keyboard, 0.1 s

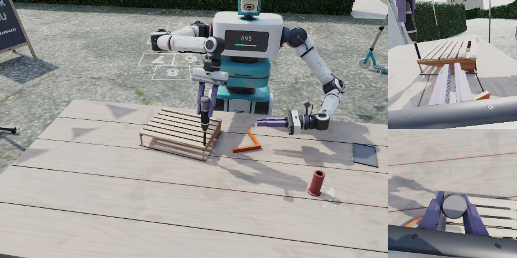R 44 637 1058, -13 94 -32, -92 1 40, 36. L 293 755 1169, -98 11 15, 15 0 99, 10. Base. Camera 875, 0 56 83, 100 0 0

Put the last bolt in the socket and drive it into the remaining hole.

R> x15
